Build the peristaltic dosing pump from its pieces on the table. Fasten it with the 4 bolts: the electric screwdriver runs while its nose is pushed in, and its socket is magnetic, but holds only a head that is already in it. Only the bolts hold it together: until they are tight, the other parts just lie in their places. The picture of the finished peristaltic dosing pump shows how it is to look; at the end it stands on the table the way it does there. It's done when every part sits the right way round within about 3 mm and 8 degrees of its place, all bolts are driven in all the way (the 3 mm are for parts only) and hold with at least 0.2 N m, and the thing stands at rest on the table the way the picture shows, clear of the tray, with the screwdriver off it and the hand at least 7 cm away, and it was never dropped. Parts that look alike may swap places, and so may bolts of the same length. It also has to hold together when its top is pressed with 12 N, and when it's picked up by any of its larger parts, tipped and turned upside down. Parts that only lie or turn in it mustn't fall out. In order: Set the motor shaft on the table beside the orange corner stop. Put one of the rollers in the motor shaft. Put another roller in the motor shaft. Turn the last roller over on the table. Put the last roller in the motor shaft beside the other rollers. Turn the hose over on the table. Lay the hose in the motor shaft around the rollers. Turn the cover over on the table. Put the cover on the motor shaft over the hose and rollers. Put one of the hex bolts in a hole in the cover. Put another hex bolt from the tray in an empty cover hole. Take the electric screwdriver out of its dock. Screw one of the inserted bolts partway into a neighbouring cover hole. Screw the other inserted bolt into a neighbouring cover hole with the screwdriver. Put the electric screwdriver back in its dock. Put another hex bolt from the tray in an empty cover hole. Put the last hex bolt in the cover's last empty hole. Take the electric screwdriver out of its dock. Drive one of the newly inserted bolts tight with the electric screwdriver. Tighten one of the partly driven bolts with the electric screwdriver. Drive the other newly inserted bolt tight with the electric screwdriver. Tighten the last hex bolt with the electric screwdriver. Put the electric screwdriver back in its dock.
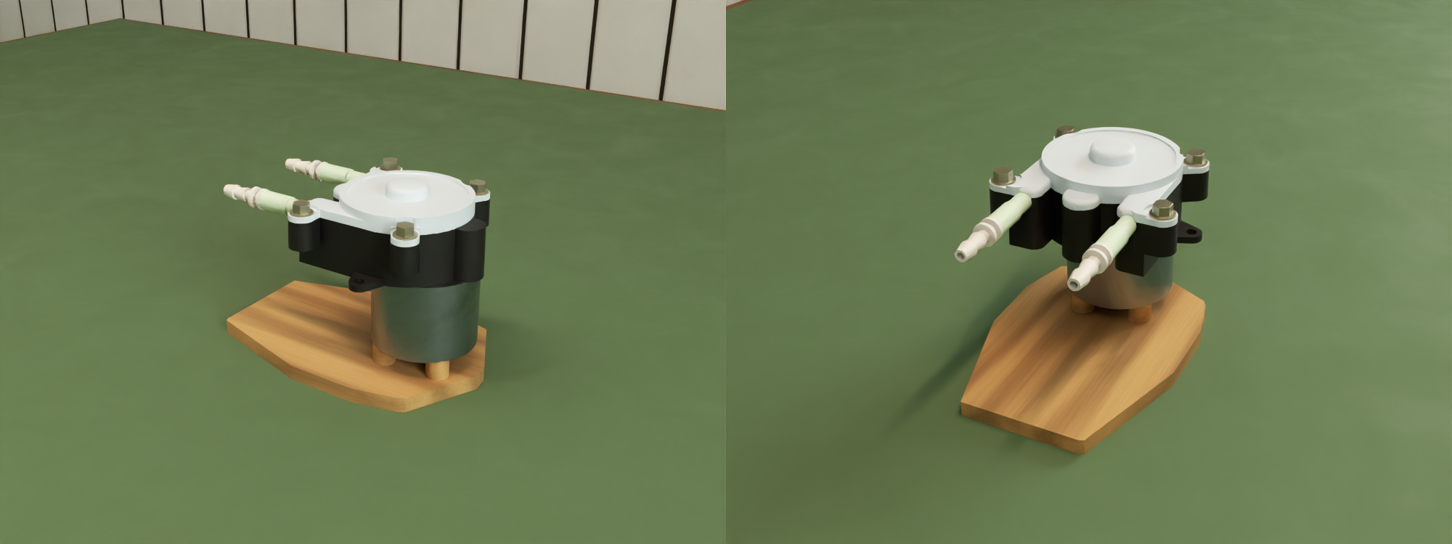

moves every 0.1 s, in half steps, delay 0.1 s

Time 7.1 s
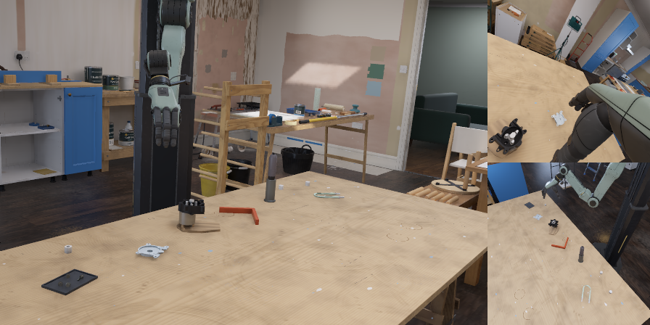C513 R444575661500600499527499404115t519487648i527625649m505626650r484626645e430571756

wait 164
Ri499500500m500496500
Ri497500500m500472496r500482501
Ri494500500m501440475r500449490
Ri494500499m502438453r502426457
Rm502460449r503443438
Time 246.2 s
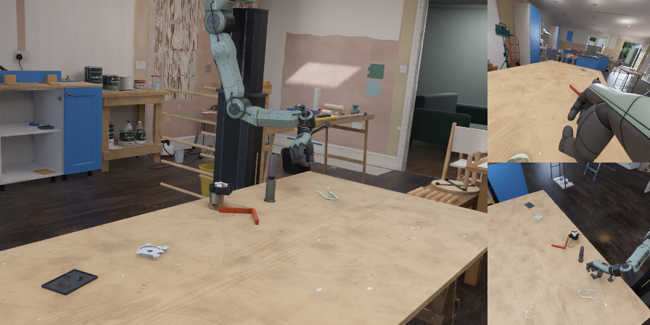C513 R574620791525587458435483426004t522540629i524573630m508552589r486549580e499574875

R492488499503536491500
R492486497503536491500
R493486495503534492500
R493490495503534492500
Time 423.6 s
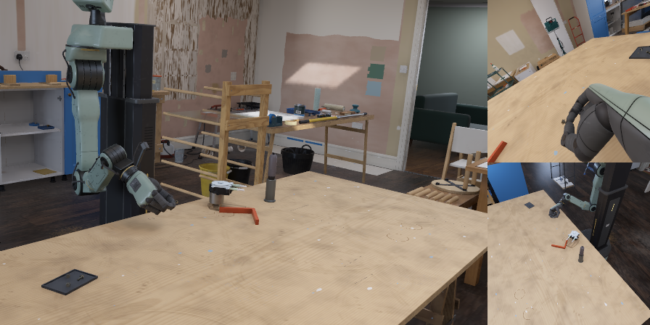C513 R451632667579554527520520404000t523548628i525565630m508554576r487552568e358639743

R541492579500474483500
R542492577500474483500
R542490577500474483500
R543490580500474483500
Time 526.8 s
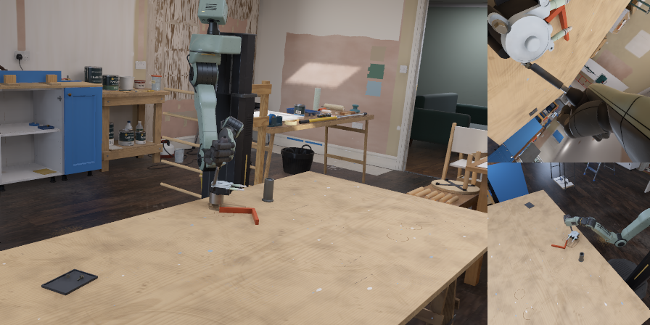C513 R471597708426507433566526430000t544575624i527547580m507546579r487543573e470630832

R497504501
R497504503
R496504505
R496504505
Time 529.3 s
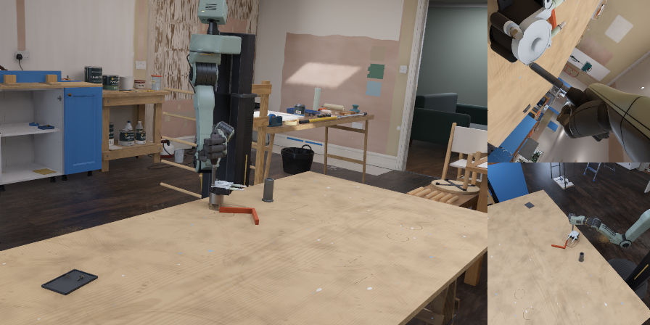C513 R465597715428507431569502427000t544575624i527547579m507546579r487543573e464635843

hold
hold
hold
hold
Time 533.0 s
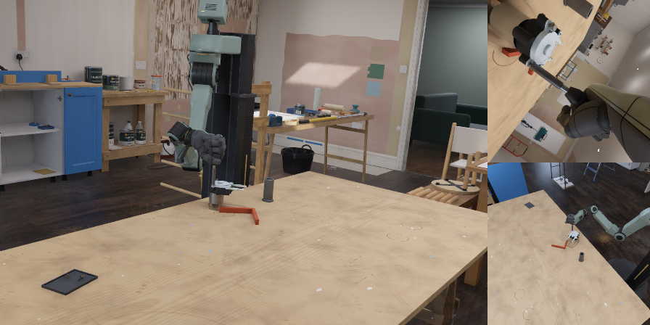C513 R480597707515507401599502515000t544575624i527547579m507546579r487543572e450631831

Rm500511494
hold
Ri502509491
Rm500509494
hold
Rr499509491
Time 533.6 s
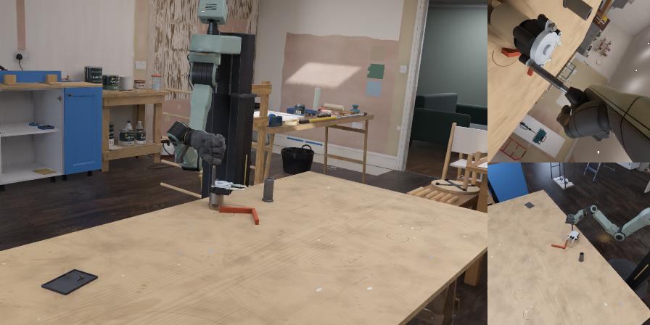C513 R480597707516507401599502516000t544575624i527547579m507546579r487543573e450630831

Ri501509491
Rm499510494
Rr499508492
Rm500509494
hold
Ri501509491
Rm500510494
hold
Rm500509494
Ri500509491
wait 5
R501496503
R500492504
R500484504i501509490
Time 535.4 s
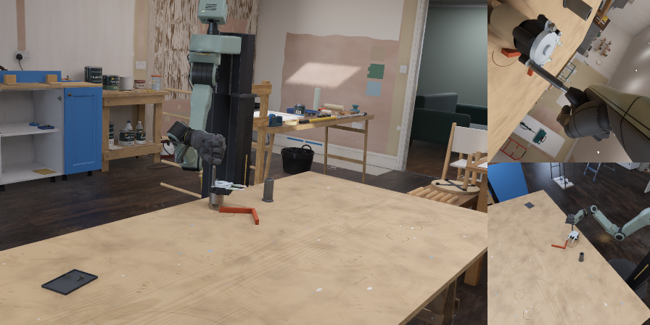C513 R480597707516507401599502516000t544575624i526547579m507546579r487543573e450630831

R499480502
R499478502
R501480503
hold
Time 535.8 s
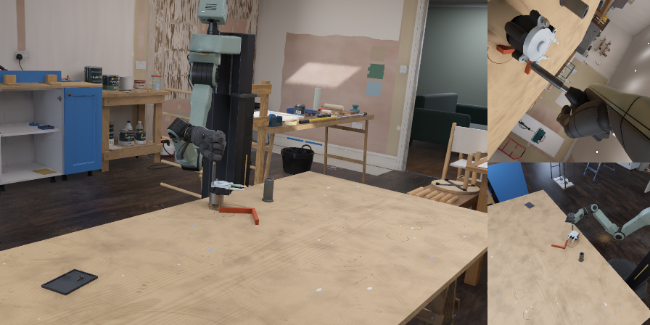C513 R480593707516506401599502516000t544575624i526547579m507546579r487543573e450630830

R500496500
R500498500502500501500
hold
hold
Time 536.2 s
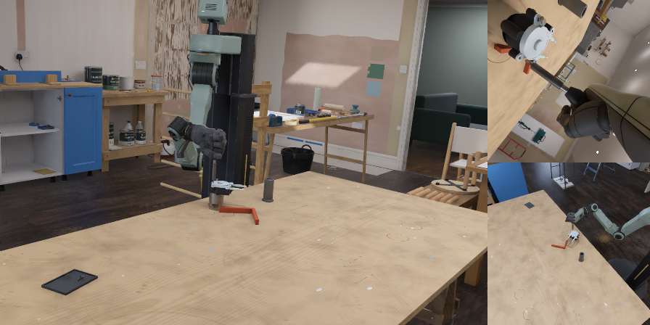C513 R480592707516507401599502516000t544575624i526547579m507546579r487543573e450630829

hold
Rr500508492
Ri502509491
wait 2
Rm499510495
hold
Ri501509491
Rr499508492
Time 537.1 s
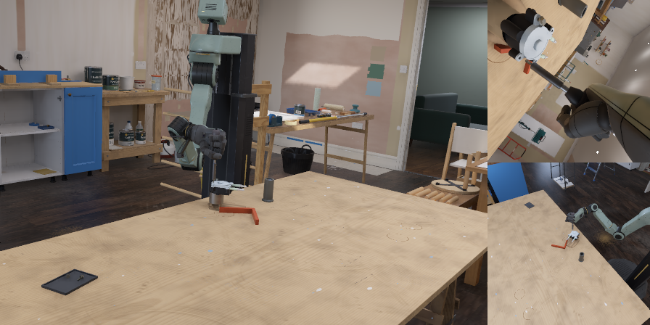C513 R480592707516507401599503516000t544575624i527547579m507546579r487543573e450629829

Rm500509494
hold
Ri500509490
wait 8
Ri501509491
hold
hold
hold
hold
hold
hold
hold
R504494500501504503500
R512486496502512507500
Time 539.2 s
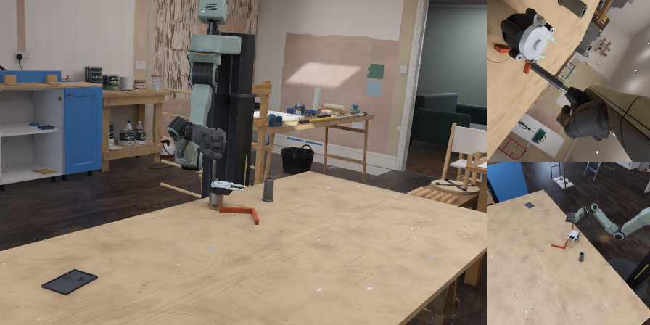C513 R480592707515507401599503515000t544575624i527547579m507546579r487543573e450629829

R524486494502520511500
R531494490503528514500
R536500490503532516500i502509490
R536500490503532516500m501509494
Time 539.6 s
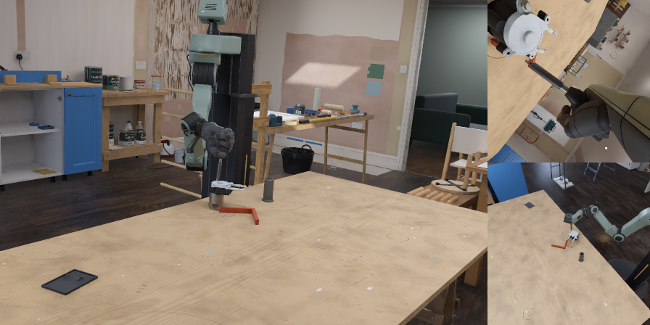C513 R485590705498508400599512499000t544575624i527547579m507546579r487543573e454630829

R533500491503530516500
R533500491503530516500
R531504492501528513500
R523512496501520509500
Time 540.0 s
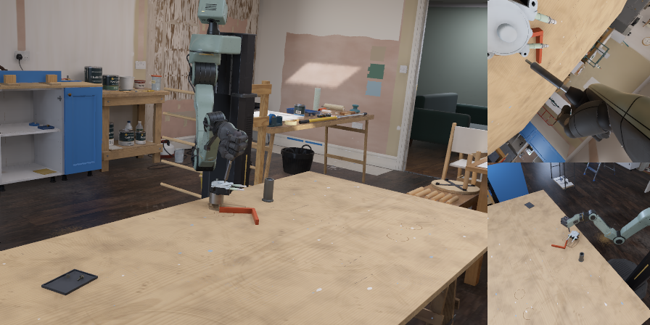C513 R491591703474507404594524477000t544575624i527547579m508546579r487543572e463629829

R511518498502512507500i501509491m499509494
hold
R500502500i500509490
R500498500501500498500
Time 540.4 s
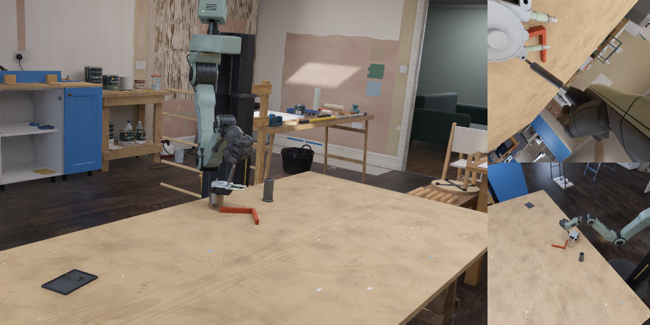C513 R493593702467506406591528469000t544575624i527547579m507546579r487543572e467629829

hold
hold
R499500502
hold
hold
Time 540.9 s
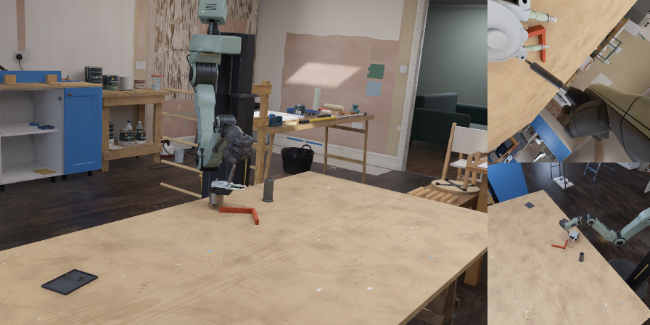C513 R494593702467506406591527469000t544575624i527547579m507546579r487543572e467629830

hold
R500498500m500509493
hold
hold
hold
hold
Rm500509494
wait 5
Ri501509491
hold
hold
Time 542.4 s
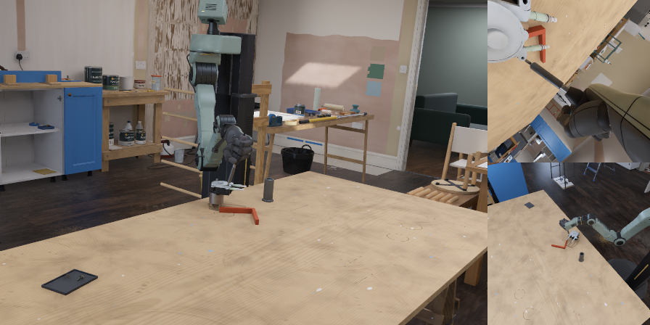C513 R494593702467506406591527469000t544575624i527547579m507546579r487543572e467629830

hold
R496504500501500498500
R491510501
R493508502
R497502501
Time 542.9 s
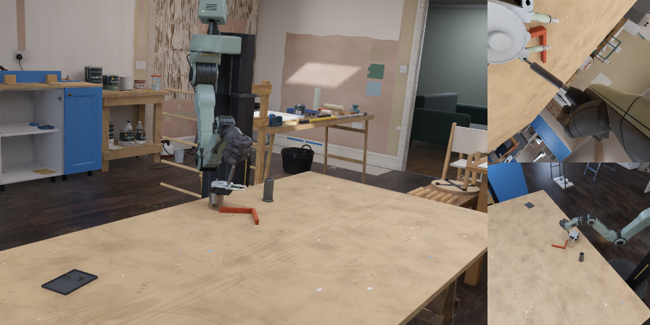C513 R493594702467506406591527469000t544575624i527547579m507546579r487543572e467629830

hold
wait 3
R500502500
hold
R500502500
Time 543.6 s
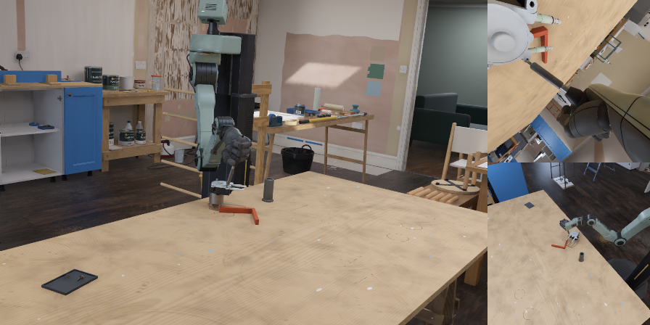C513 R492595702467506406591527469000t544575624i527547579m507546579r487543572e466630831

R500502500
hold
R502502501
hold
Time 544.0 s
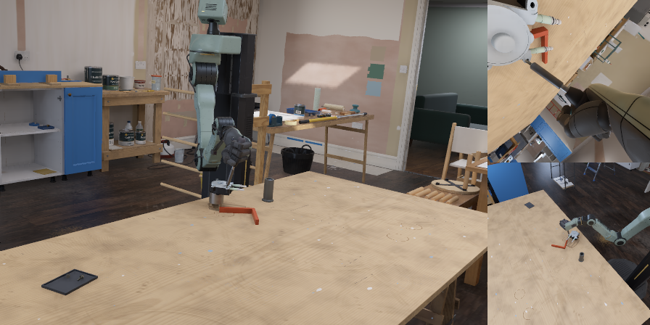C513 R492595702467506406591527469000t544575624i527547579m507546579r487543572e466630831

R503500499
R503500499
R504500500
hold
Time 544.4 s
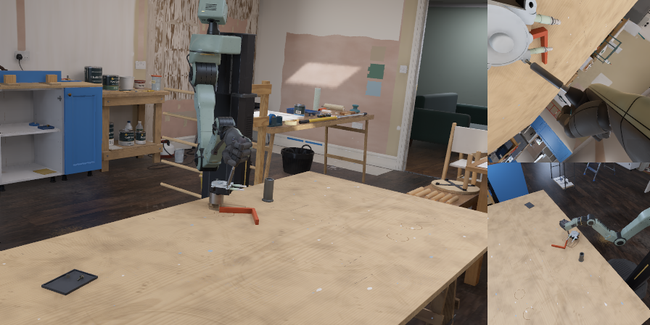C513 R493596702467506406591527470000t544575624i527547579m507546579r487543572e467629830

R497494501498500495500
R490494505497500490500
R485496505496500488500
R485498505496500488500
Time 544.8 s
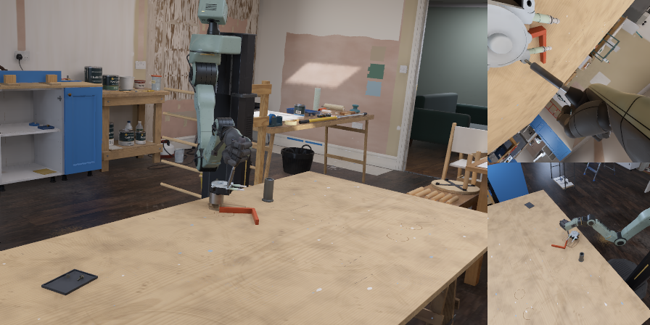C513 R492595703467506406592524469000t544575624i527547579m507546579r487543572e466630831

R485500505496500488500
R485500507496500488500
R483500506496500488500
R483498505496500488500
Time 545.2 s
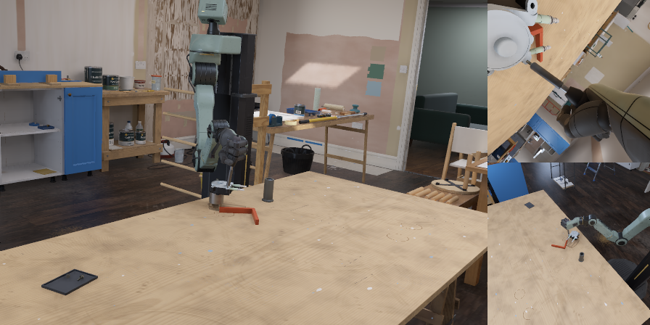C513 R489596704468506406594514469000t544575624i527547579m507546579r487543572e464632835

R485500505496500488500
R485502507496500488500
R488502504497500490500
R495500502
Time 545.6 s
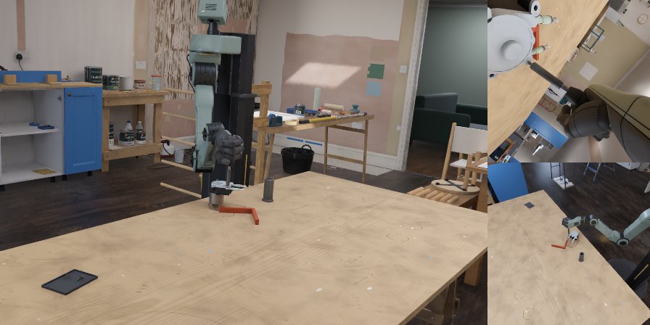C513 R486596705468506405595504469000t544575624i527547579m507546579r487543572e461633838

R499502502
R500502500
hold
R500500500i502509490
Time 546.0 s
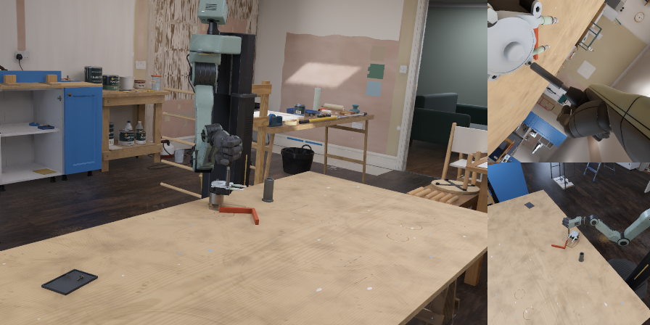C513 R485596705468505405595502469000t544575624i527547579m507546579r487543572e461633839

hold
hold
R499500502i501509490
hold
hold
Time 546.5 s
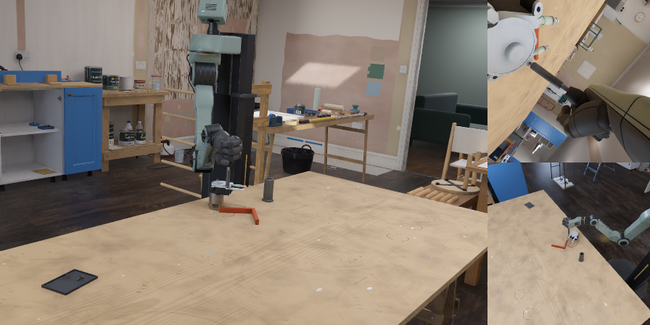C513 R485597705468505405595502468000t544575624i527547579m507546579r487543572e461634839

hold
hold
hold
hold
hold
Ri500509490
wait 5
Ri501509490
R500500500
R500502500
R502502501
hold
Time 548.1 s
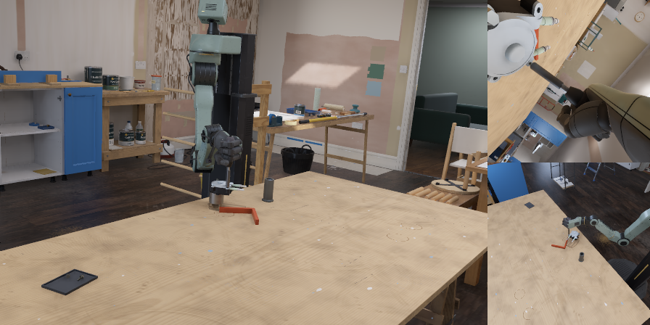C513 R485597705468505405595502468000t544575624i527547579m507546579r487543572e461634839

R499502502
hold
R497502501
R496502500
R496502499
hold
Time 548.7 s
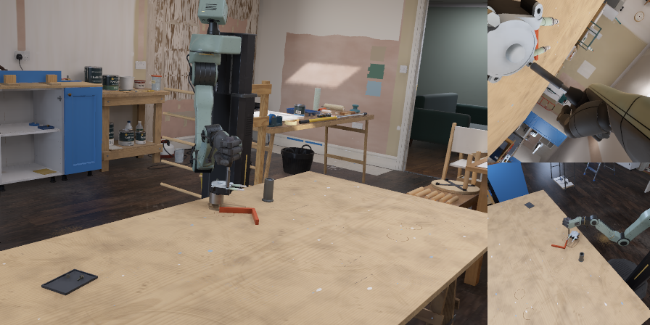C513 R485597705468506405595502468000t544575624i527547579m507546579r487543572e461634839

R499500497
R501500496
hold
R502498501
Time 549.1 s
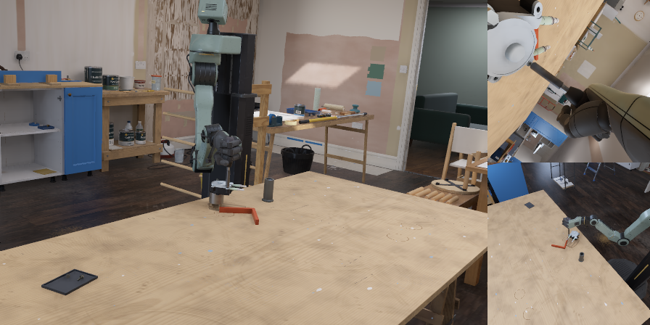C513 R485597705468506405595502468000t544575624i527547579m507546579r487543572e461633839

R502498501
R501500503
hold
R497500501
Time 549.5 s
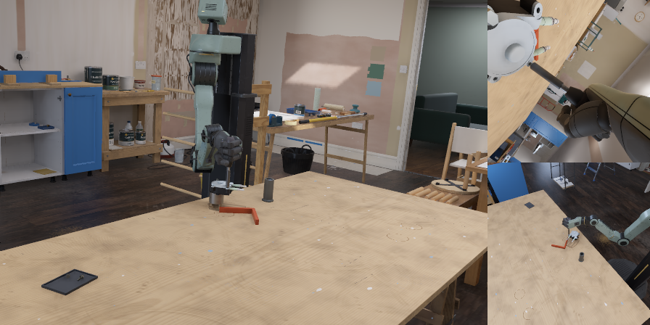C513 R485597705468506405595502468000t544575624i527547579m507546579r487543572e461633839

hold
hold
R500500500
hold
hold
Rm499509494
hold
Ri502509490
Rm500509494
hold
hold
Ri501509490
Rr499508493
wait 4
Rm500509494
hold
hold
R500506500
R498516499i500509490
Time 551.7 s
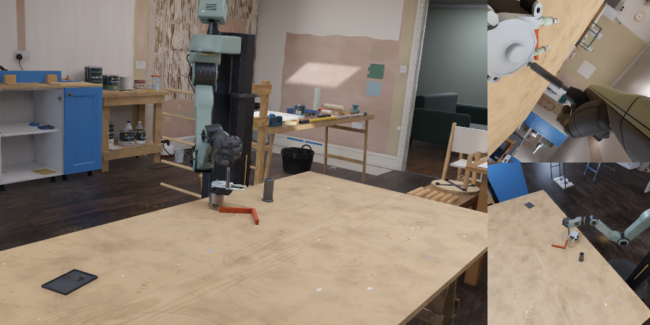C513 R485597705468506405595502468000t544575624i527547579m507546579r487543572e461634839

R498518499
hold
hold
R502510501
